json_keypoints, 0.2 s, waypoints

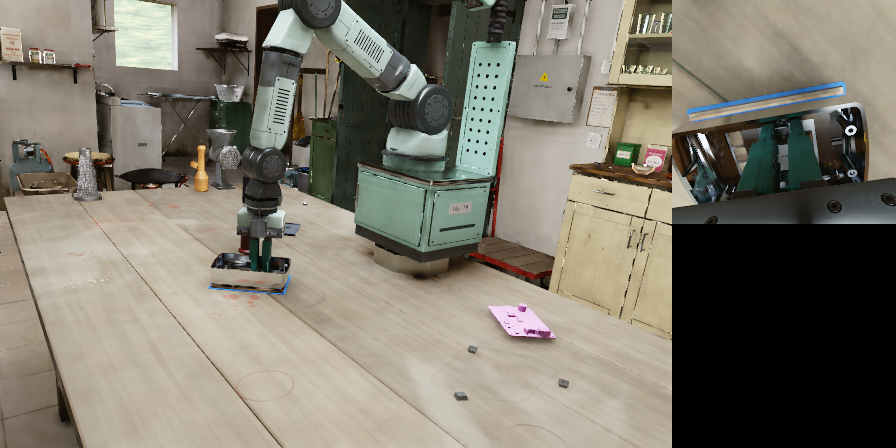R 398 -58 29, 0 0 -100, -80 60 0, 14. Camera 884 850 420, -58 -77 -27, -81 58 8
{"arm": {"points": [398.5, -57.6, 149.2, 411.9, -67.9, 29.2, 384.9, -47.4, 29.2]}}

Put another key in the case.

{"arm": {"points": [398.7, -57.8, 149.2, 418.2, -72.7, 29.3, 379.2, -43.2, 29.2]}}
